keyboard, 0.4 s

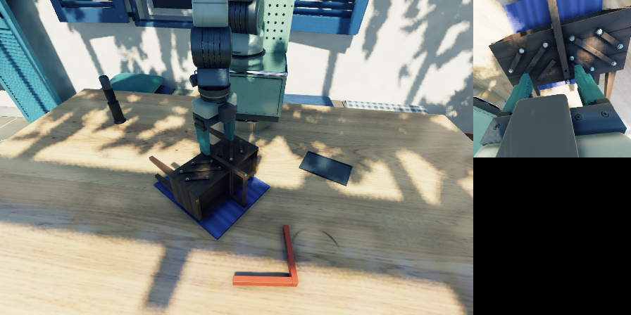R -45 347 454, 0 100 -1, -68 -1 -73, 73. Camera 502, 1 66 75, 100 -1 0

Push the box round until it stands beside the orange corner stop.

> a10 f2 w12 q2
